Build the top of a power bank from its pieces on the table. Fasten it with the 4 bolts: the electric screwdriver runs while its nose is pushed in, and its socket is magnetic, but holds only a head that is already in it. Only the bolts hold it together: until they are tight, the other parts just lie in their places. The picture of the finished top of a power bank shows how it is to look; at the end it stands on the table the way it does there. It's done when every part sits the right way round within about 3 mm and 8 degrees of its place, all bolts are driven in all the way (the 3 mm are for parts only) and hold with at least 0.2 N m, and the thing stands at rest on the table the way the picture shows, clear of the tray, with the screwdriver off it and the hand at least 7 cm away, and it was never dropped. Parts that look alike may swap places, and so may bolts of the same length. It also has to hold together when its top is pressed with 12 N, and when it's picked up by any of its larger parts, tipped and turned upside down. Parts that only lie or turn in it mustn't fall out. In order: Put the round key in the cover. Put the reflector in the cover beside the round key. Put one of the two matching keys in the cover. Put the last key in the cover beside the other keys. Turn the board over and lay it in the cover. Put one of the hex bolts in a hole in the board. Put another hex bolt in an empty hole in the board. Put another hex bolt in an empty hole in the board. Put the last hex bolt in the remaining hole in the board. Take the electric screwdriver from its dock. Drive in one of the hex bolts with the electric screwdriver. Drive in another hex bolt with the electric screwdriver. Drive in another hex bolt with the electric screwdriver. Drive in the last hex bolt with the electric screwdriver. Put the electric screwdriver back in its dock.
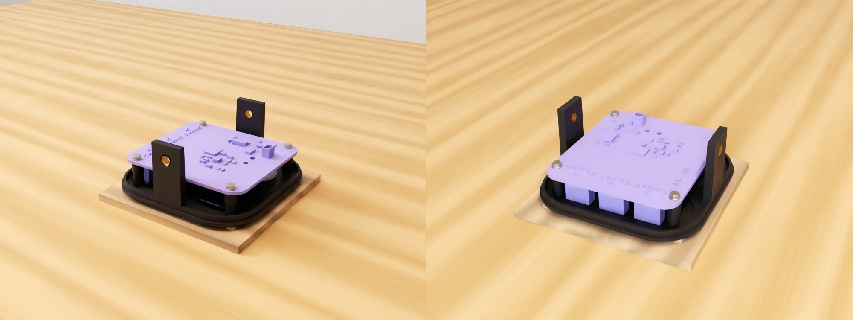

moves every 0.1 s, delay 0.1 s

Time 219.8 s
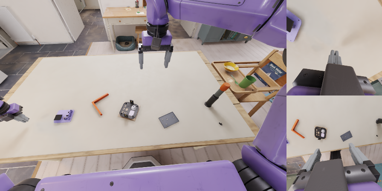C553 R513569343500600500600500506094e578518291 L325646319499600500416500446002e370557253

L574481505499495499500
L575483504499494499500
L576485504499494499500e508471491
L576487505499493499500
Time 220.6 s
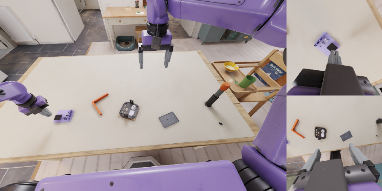C553 R513568343500600500600500506094e578518291 L366636322499600500422500437002e373541248

L579495504499493499500
L578496505499493500500e522476527
L578497505500492500500
L577498505500492500500
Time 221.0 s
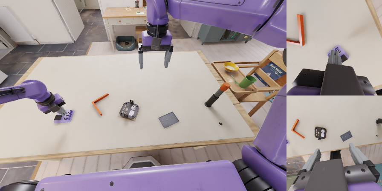C553 R513569343500600500600500506094e578518291 L391635323499600500428499431002e381532256

L578499506500492499500
L579499507500492499500
L580500509500491499500
L581501510500490499500
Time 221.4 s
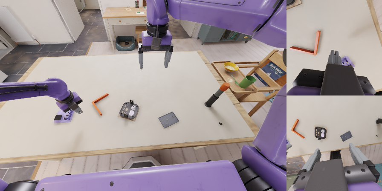C553 R513569343500600500600500506094e578518291 L411634325499600500433499426002e388527264

L581502512500490499500
L579503514500489499500
L578503515500489499500e551497537
L577504514500487499500
